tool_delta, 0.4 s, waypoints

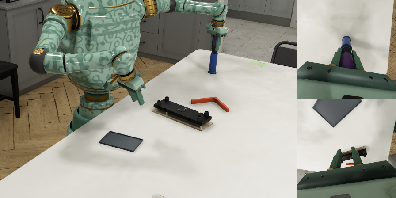R -9 692 1477, 32 90 29, -67 0 75, 30. L 398 703 2223, 0 100 -1, -53 0 85, 30. Base. Camera 851, 2 42 91, 100 -5 0

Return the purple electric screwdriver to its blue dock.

R500501501500500500500 L498501503499499500470 B500500500
